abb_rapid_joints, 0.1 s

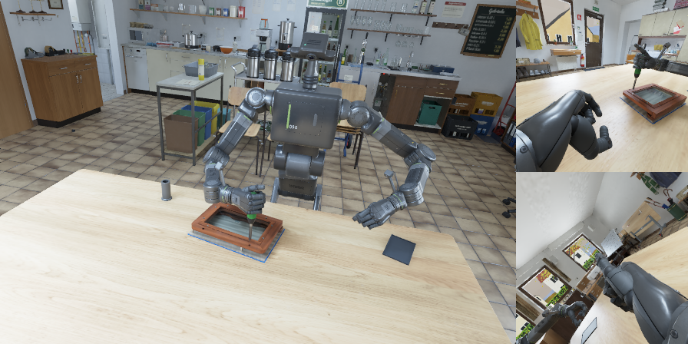R joints 33 26 -30 78 132 -55 -4, 496 -46 236, -38 92 5, 92 37 15, 0, tips 65 95 79, 23 36 64, 5 32 60, -11 30 59, -28 35 68. L joints 0 63 -11 105 119 -43 -21, 395 251 141, -9 -70 -71, -91 35 -24, 9, tips 18 -30 106, 18 -64 108, 6 -43 74, -10 -41 66, -21 -39 59. Torso joints 311. Base. Camera 1392 79 779, -87 -17 -45, -23 97 7
T_ROB_R: MoveAbsJ [33.0,26.2,-30.1,77.9,131.8,-54.7,-4.3], vmax, fine, tool0;
T_ROB_R: g_MoveTo 0.0;
T_ROB_R: Set_thumb [65.4,95.2,79.5];
T_ROB_R: Set_index [22.7,36.4,64.4];
T_ROB_R: Set_middle [5.5,32.2,60.0];
T_ROB_R: Set_ring [-11.2,29.9,59.0];
T_ROB_R: Set_little [-27.5,34.9,68.0];
T_ROB_L: MoveAbsJ [-0.2,63.3,-11.5,105.2,118.6,-42.7,-21.4], vmax, fine, tool0;
T_ROB_L: g_MoveTo 9.4;
T_ROB_L: Set_thumb [18.0,-29.6,105.9];
T_ROB_L: Set_index [18.0,-64.5,107.6];
T_ROB_L: Set_middle [6.0,-43.4,74.4];
T_ROB_L: Set_ring [-10.2,-40.6,65.8];
T_ROB_L: Set_little [-20.9,-38.8,59.4];
Set_torso [310.5];
Set_base [0.0,0.0,0.0];

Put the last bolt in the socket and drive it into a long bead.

T_ROB_R: MoveAbsJ [32.6,26.2,-29.9,78.0,132.2,-54.7,-4.0], vmax, fine, tool0;
T_ROB_R: Set_thumb [64.1,96.0,79.6];
T_ROB_R: Set_index [22.7,37.9,61.7];
T_ROB_R: Set_middle [5.2,37.2,55.8];
T_ROB_R: Set_ring [-12.1,33.3,55.1];
T_ROB_R: Set_little [-26.9,35.5,64.5];
T_ROB_L: g_MoveTo 9.3;
T_ROB_L: Set_thumb [17.9,-29.4,105.9];
T_ROB_L: Set_index [18.0,-64.6,107.5];
T_ROB_L: Set_middle [6.0,-43.4,74.5];
T_ROB_L: Set_little [-20.6,-38.8,59.5];
Set_base [0.0,-0.1,0.0];
